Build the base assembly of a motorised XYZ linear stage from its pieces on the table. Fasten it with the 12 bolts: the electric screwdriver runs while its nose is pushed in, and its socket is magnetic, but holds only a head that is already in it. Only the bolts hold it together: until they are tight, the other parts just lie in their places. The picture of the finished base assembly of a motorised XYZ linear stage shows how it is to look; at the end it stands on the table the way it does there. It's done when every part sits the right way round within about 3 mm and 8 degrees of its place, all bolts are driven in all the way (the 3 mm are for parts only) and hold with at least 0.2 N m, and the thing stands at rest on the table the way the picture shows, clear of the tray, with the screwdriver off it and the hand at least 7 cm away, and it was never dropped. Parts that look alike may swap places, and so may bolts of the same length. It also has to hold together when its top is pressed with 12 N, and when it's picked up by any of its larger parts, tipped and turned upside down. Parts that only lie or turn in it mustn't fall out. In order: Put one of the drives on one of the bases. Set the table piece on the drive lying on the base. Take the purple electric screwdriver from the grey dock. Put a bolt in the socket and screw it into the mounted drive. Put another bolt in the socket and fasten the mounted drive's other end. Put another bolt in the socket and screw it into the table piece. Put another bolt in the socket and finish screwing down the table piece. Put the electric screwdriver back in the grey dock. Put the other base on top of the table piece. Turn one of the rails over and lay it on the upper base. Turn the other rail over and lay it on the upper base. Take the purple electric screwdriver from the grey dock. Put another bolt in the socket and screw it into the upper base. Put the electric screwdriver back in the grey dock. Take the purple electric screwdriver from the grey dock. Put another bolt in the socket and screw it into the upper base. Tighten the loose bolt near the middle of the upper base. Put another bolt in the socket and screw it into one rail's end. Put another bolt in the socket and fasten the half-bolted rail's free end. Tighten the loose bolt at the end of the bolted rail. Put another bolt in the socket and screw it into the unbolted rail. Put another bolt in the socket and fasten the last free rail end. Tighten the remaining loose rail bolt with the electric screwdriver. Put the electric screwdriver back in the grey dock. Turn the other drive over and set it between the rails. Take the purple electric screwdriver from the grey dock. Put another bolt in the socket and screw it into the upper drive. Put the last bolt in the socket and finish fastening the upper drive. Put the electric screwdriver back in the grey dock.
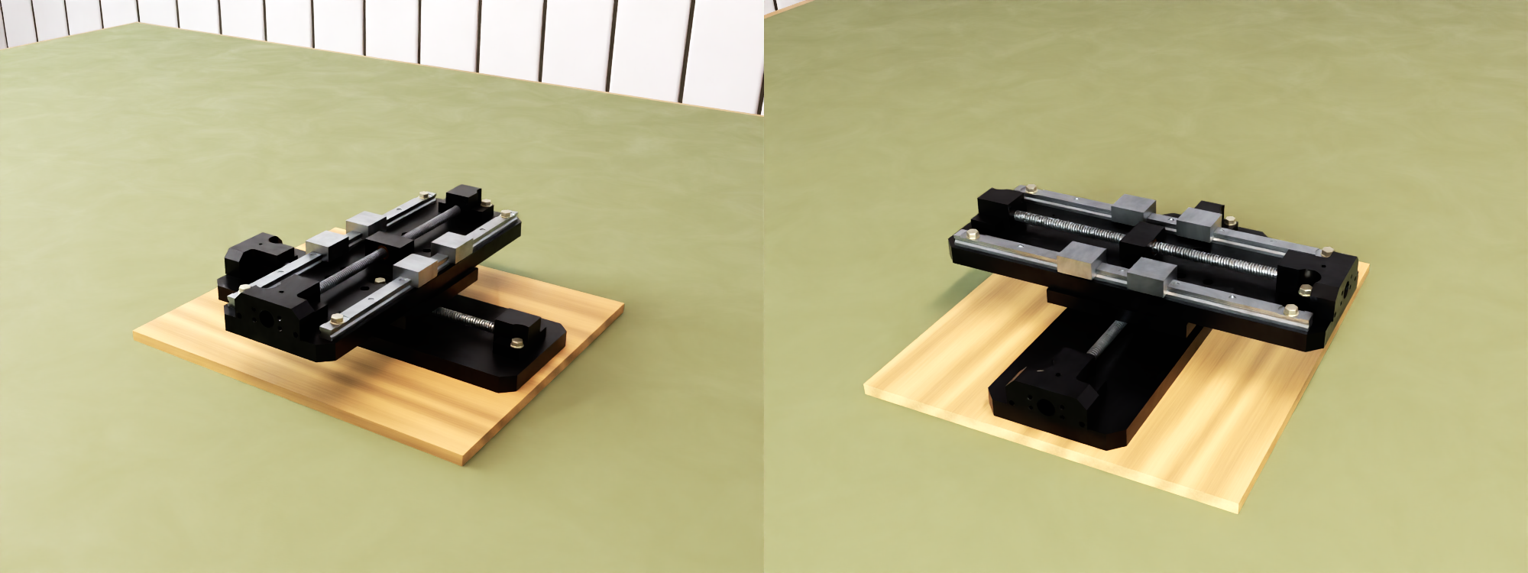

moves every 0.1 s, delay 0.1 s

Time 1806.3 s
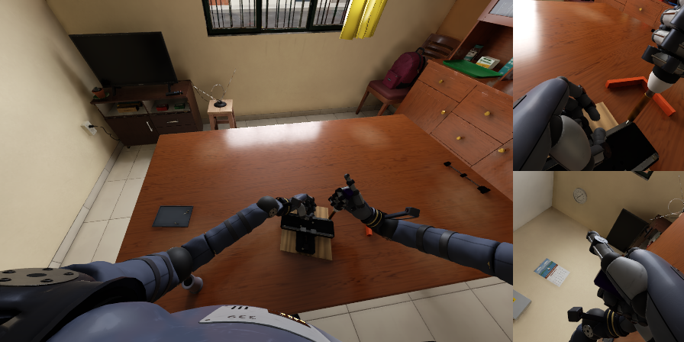C550 R556614319406473481484488598000t567595578i521533575m505529564r489527558l473535568e628576256 L555655326572561468459500409003t517466606i518440608m506456574r490460566l478461560e443628274 E509550

hold
R500499500
R501500500
R501500500
R501500500
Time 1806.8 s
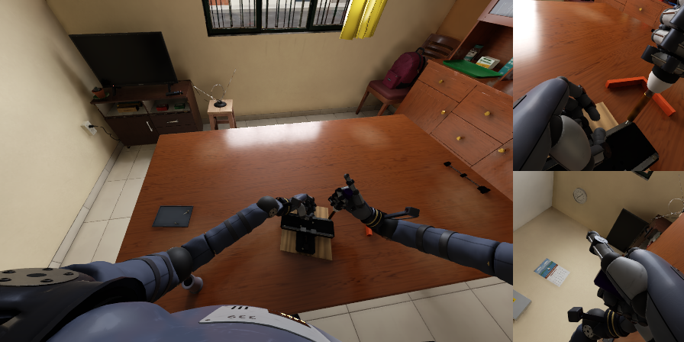C550 R556614319406473481484488598000t567595578i521533575m505529564r489527558l473535568e628576256 L555655326572561468459500409003t517466606i518440608m506456574r490460566l478461560e443628274 E509550

hold
hold
R500500499
hold
R499500499
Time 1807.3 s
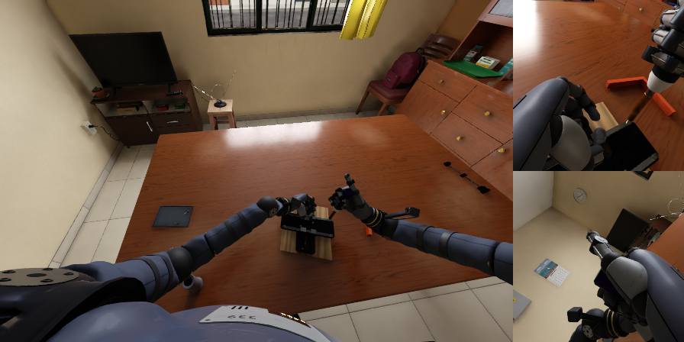C550 R556614319406473481484488598000t567595578i521533575m505529564r489527558l473535568e628576256 L555655326572561468459500409003t517466606i518440608m506456574r490460566l478461560e443628274 E509550

R499501499
hold
hold
hold
hold
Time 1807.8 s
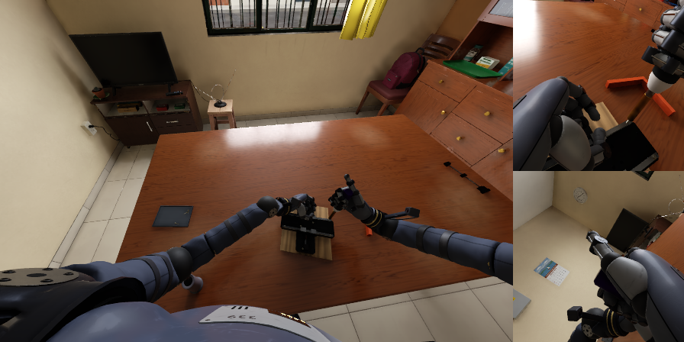C550 R556615319405474481483488598000t568595578i521533575m505529564r489527558l473535568e628576256 L555655326572561468459500409003t517466606i518440608m506456574r490460566l478461560e443628274 E509550

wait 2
R500499501
R501496501
R501495501
R500496500
hold
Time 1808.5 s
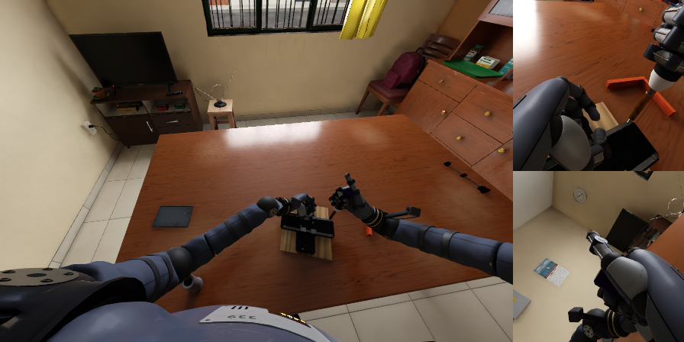C550 R556614319405474481483488598000t568595578i521533575m505529564r489527558l473535568e628576256 L555655326572561468459500409003t517466606i518440608m506456574r490460566l478461560e443628274 E509550

R499499500500500500500
hold
R500499500
hold
hold
hold
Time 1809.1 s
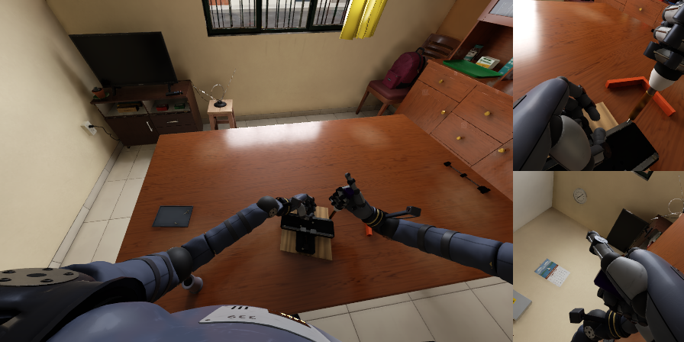C550 R556613319406473481484488598000t568595578i521533575m505529564r489527558l473535568e628576256 L555655326572561468459500409003t517466606i518440608m506456574r490460566l478461560e443628274 E509550

hold
hold
hold
hold
hold
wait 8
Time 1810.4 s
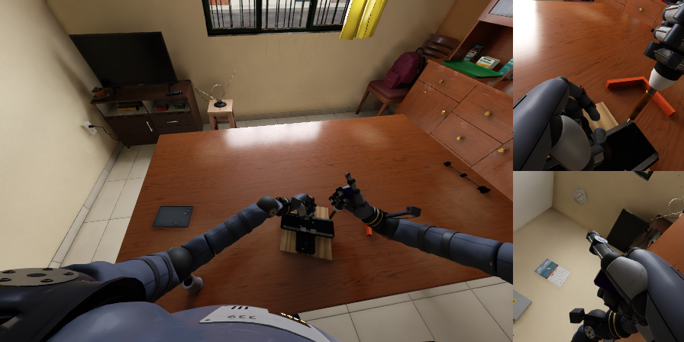C550 R556613319406473481484488598000t568595578i521533575m505529564r489527558l473535568e628576256 L555655326572561468459500409003t517466606i518440608m506456574r490460566l478461560e443628274 E509550

hold
hold
hold
hold
hold
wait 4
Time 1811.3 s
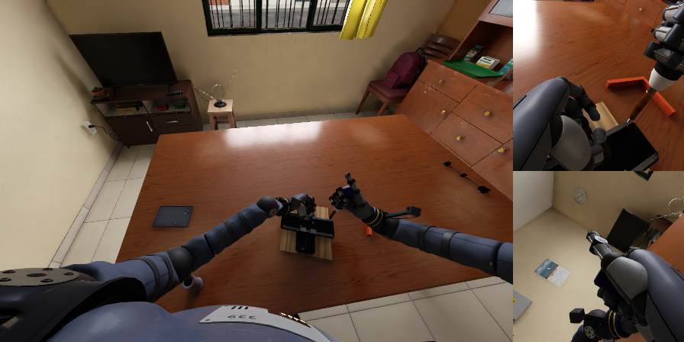C550 R556613319406473481484488598000t568595578i521533575m505529564r489527558l473535568e628576256 L555655326572561468459500409003t517466606i518440608m506456574r490460566l478461560e443628274 E509550

hold
hold
hold
hold
hold
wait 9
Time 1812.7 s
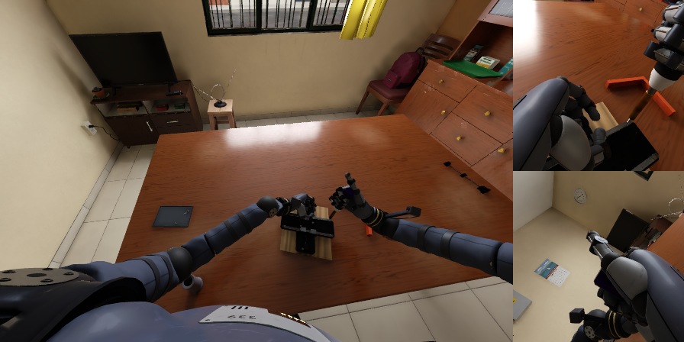C550 R556613319406473481484488598000t568595578i521533575m505529564r489527558l473535568e628576256 L555655326572561468459500409003t517466606i518440608m506456574r490460566l478461560e443628274 E509550

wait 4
R499500500
R499501500
R499502500
R499502500
hold
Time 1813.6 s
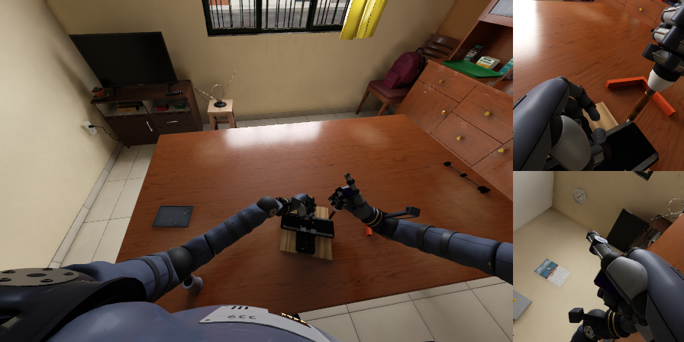C550 R556614319406473481484488598000t568595578i521533575m505529564r489527558l473535568e628576256 L555655326572561468459500409003t517466606i518440608m506456574r490460566l478461560e443628274 E509550

R499501500
hold
R499500499
hold
R500500499
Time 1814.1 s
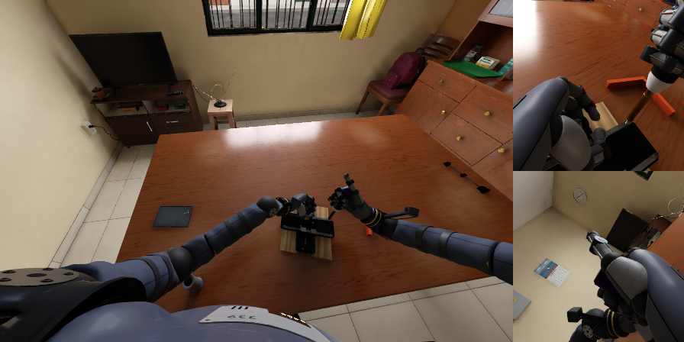C550 R556614319405473481484488598000t568595578i521533575m505529564r489527558l473535568e628577256 L555655326572561468459500409003t517466606i518440608m506456574r490460566l478461560e443628274 E509550

R501500499
R501500499
R501500500
R501500501
hold
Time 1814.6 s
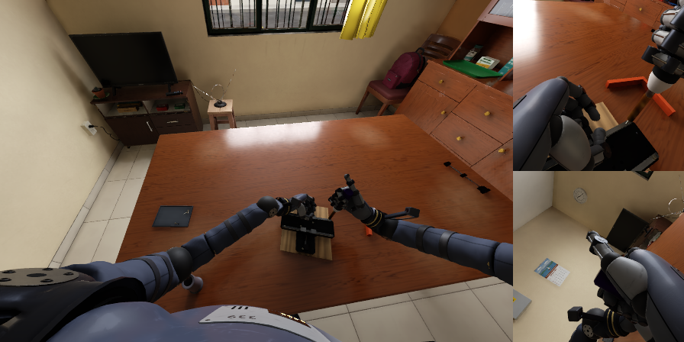C550 R556614319406473481483488598000t568595578i521533575m505529564r489527558l473535568e628577256 L555655326572561468459500409003t517466606i518440608m506456574r490460566l478461560e443628274 E509550

R500500502
R499500502
hold
R498500500
hold
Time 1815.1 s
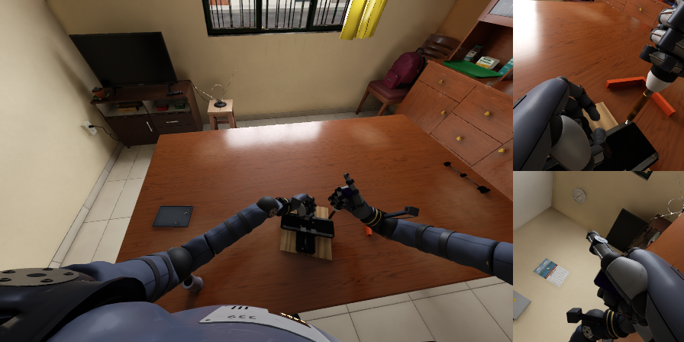C550 R556614320405473481484488598000t568595578i521533575m505529564r489527558l473535568e627577256 L555655326572561468459500409003t517466606i518440608m506456574r490460566l478461560e443628274 E509550

R499501499
R499501498
hold
hold
R500501499
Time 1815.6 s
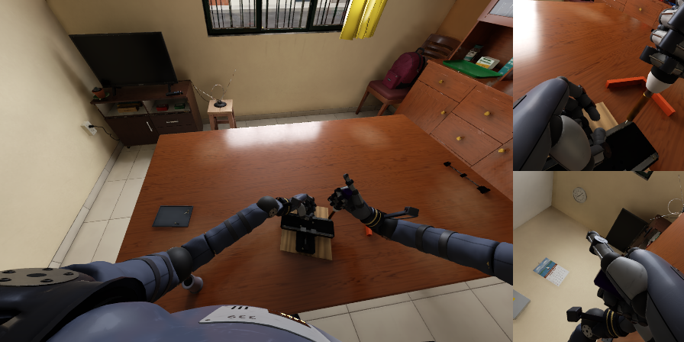C550 R555615319405474481483488598000t568595578i521533576m505529564r489527558l473535568e628577256 L555655326572561468459500409003t517466606i518440608m506456574r490460566l478461560e443628274 E509550

R501501498
hold
R501501499
R502501500
hold
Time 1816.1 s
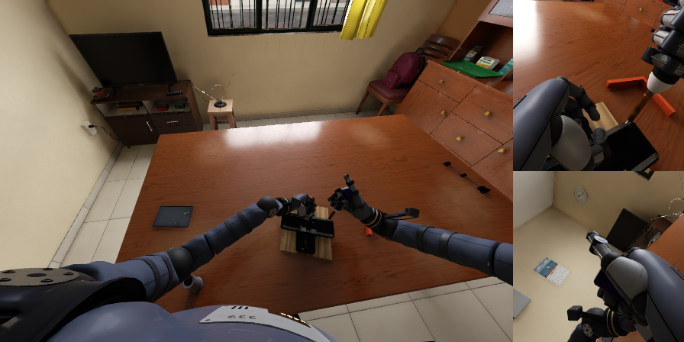C550 R556615319405474480483487598000t568595578i521533575m505529564r489527558l473535568e628577256 L555655326572561468459500409003t517466606i518440608m506456574r490460566l478461560e443628274 E509550

R502501500
R502501501
R500501501
R498501501
hold
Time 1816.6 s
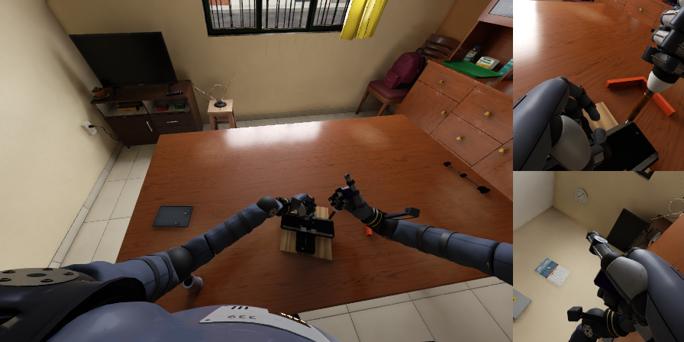C550 R556615319406474481483488598000t568595578i521533575m505529564r489527558l473535568e628577256 L555655326572561468459500409003t517466606i518440608m506456574r490460566l478461560e443628274 E509550

R500501500
hold
hold
hold
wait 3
R500499500
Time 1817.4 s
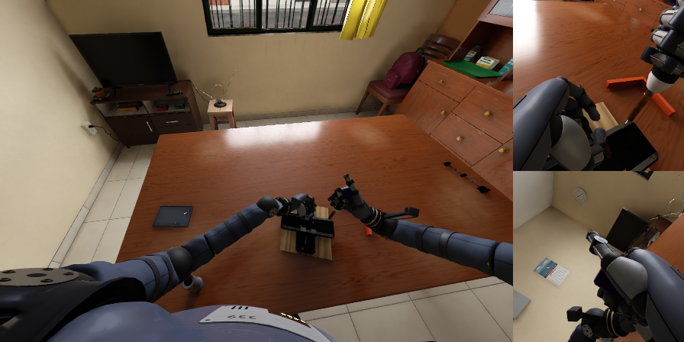C550 R556615319405474481483488598000t568595578i521533575m505529564r489527558l473535568e628577256 L555655326572561468459500409003t517466606i518440608m506456574r490460566l478461560e443628274 E509550

R500496500
R500495500
hold
R500498500
hold
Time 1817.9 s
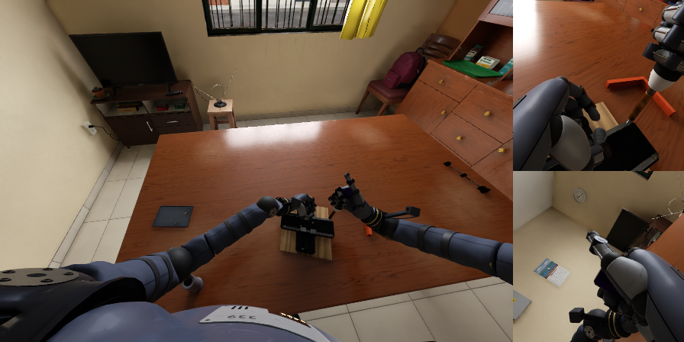C550 R556613319406473481483488598000t568595578i521533575m505529564r489527558l473535568e628576255 L555655326572561468459500409003t517466606i518440608m506456574r490460566l478461560e443628274 E509550

hold
hold
hold
hold
hold
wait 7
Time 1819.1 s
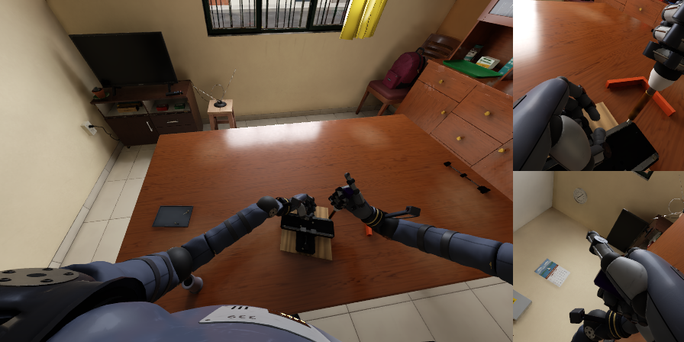C550 R556613319406473481484488598000t568595578i521533575m505529564r489527558l473535568e628576256 L555655326572561468459500409003t517466606i518440608m506456574r490460566l478461560e443628274 E509550

hold
hold
hold
hold
hold
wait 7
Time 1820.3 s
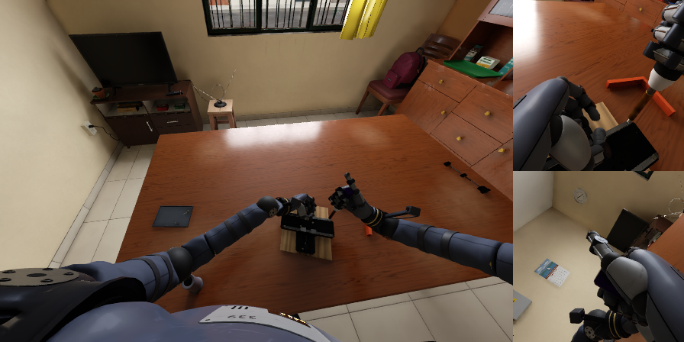C550 R556613319406473481484488598000t568595578i521533575m505529564r489527558l473535568e628576256 L555655326572561468459500409003t517466606i518440608m506456574r490460566l478461560e443628274 E509550

hold
hold
hold
hold
hold
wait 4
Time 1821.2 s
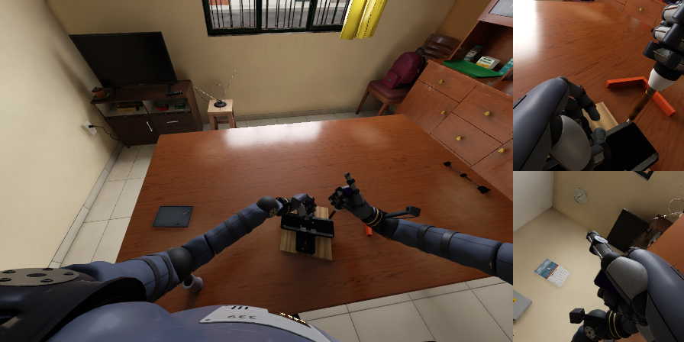C550 R556613319406473481484488598000t568595578i521533575m505529564r489527558l473535568e628576256 L555655326572561468459500409003t517466606i518440608m506456574r490460566l478461560e443628274 E509550

hold
hold
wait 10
R500500500
hold
R500501500
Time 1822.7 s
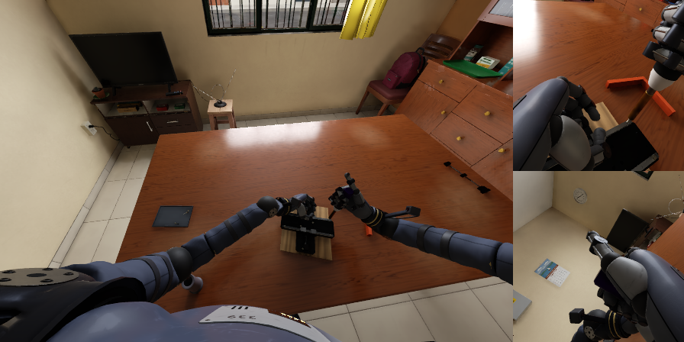C550 R556613319406473481484488598000t568595578i521533575m505529564r489527558l473535568e628576256 L555655326572561468459500409003t517466606i518440608m506456574r490460566l478461560e443628274 E509550

R500502500
hold
R499500499
R499500499
R499500499
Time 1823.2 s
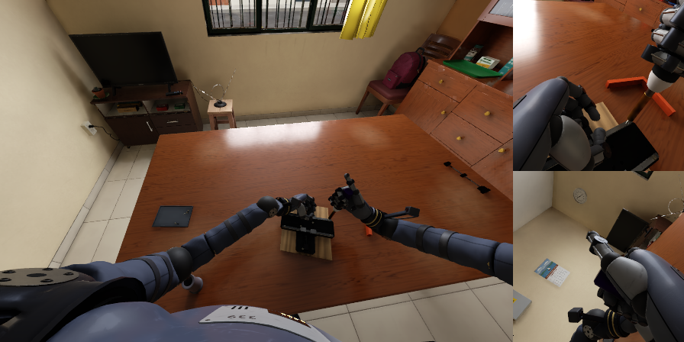C550 R556614319406473481483488598000t568595578i521533575m505529564r489527558l473535568e628577256 L555655326572561468459500409003t517466606i518440608m506456574r490460566l478461560e443628274 E509550

R498500500
hold
hold
R501500500
hold
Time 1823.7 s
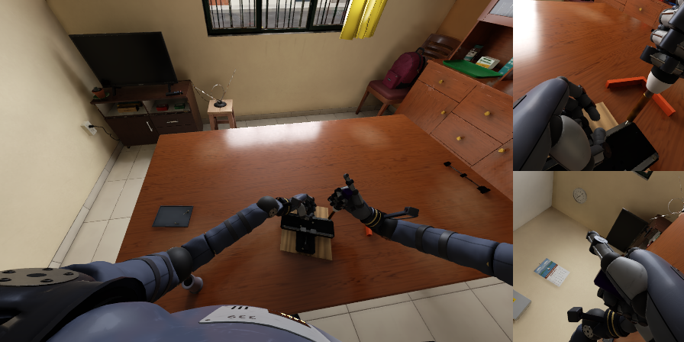C550 R555614319406473481484488598000t568595578i521533575m505529564r489527558l473535568e627577256 L555655326572561468459500409003t517466606i518440608m506456574r490460566l478461560e443628274 E509550

R502500500
hold
hold
hold
R499500500
R499501500
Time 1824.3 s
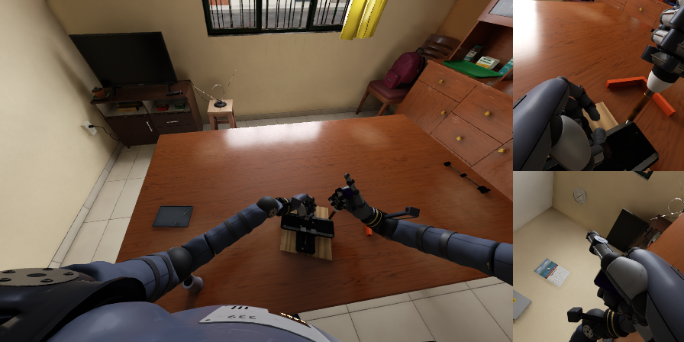C550 R556614319406473481484488598000t568595578i521533575m505529564r489527558l473535568e628577256 L555655326572561468459500409003t517466606i518440608m506456574r490460566l478461560e443628274 E509550

hold
hold
hold
R500501500
hold
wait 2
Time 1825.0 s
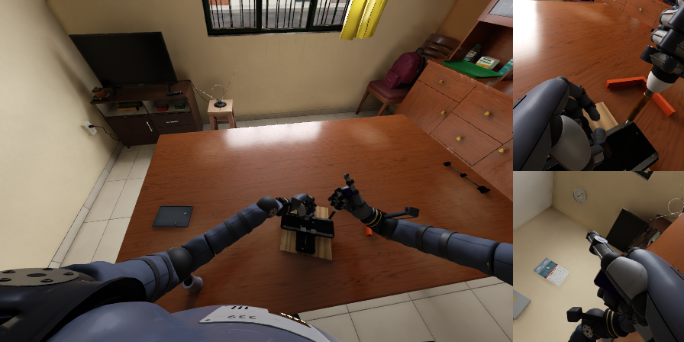C550 R556615319405474481483488598000t568595578i521533575m505529564r489527558l473535568e628577256 L555655326572561468459500409003t517466606i518440608m506456574r490460566l478461560e443628274 E509550

R501500500
R501497500
R501496500
R500496500
hold
hold
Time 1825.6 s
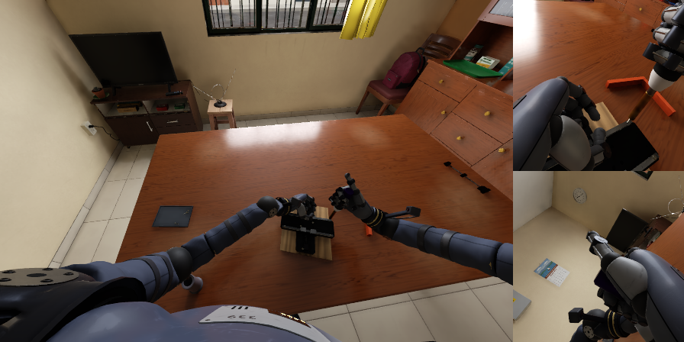C550 R556614319406473481484488598000t568595578i521533575m505529564r489527558l473535568e628576255 L555655326572561468459500409003t517466606i518440608m506456574r490460566l478461560e443628274 E509550

hold
hold
hold
hold
hold
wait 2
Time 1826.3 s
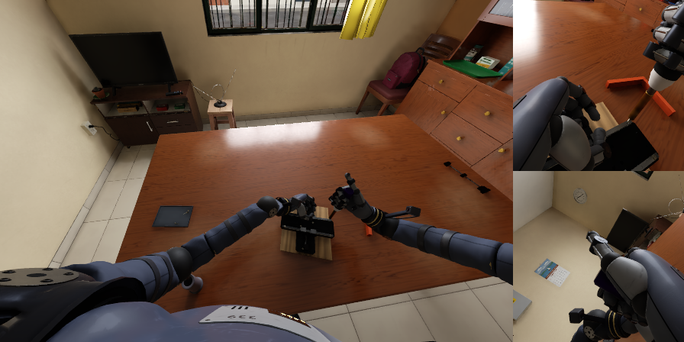C550 R556614319406473481484488598000t568595578i521533575m505529564r489527558l473535568e628576255 L555655326572561468459500409003t517466606i518440608m506456574r490460566l478461560e443628274 E509550

hold
hold
hold
hold
hold
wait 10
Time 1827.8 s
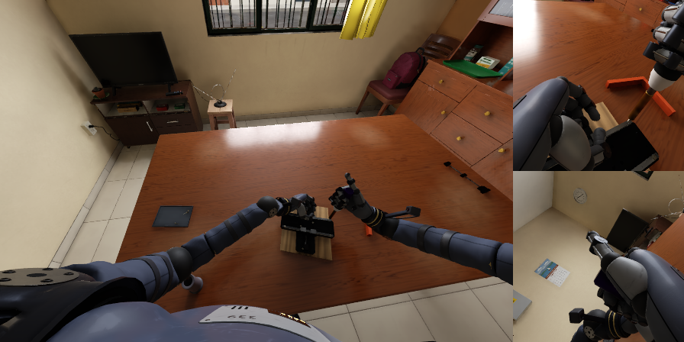C550 R556614319406473481484488598000t568595578i521533575m505529564r489527558l473535568e628576255 L555655326572561468459500409003t517466606i518440608m506456574r490460566l478461560e443628274 E509550

hold
hold
hold
hold
hold
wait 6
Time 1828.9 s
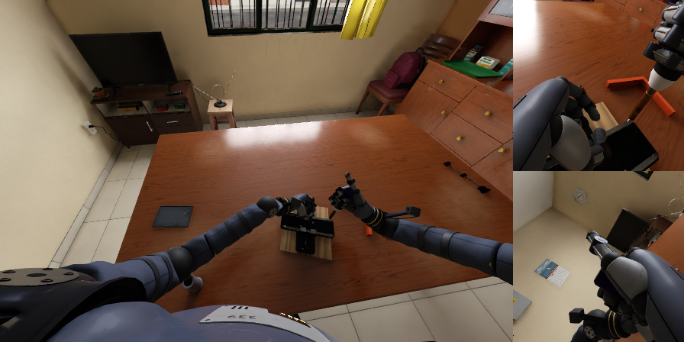C550 R556614319406473481484488598000t568595578i521533575m505529564r489527558l473535568e628576255 L555655326572561468459500409003t517466606i518440608m506456574r490460566l478461560e443628274 E509550

hold
hold
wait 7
R499500500
R498501500
R499502500
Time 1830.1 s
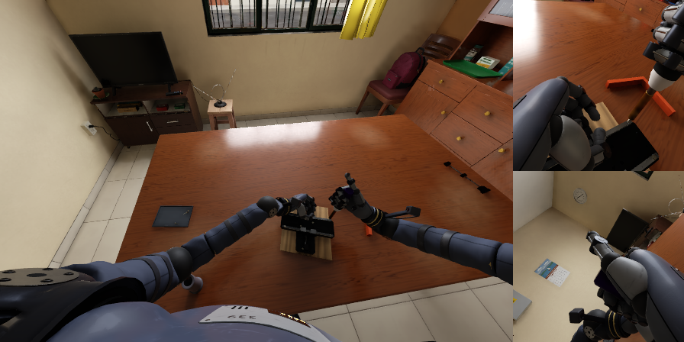C550 R556614319406473481484488598000t568595578i521533575m505529564r489527558l473535568e628576256 L555655326572561468459500409003t517466606i518440608m506456574r490460566l478461560e443628274 E509550

hold
R500501500
hold
R500500500
hold
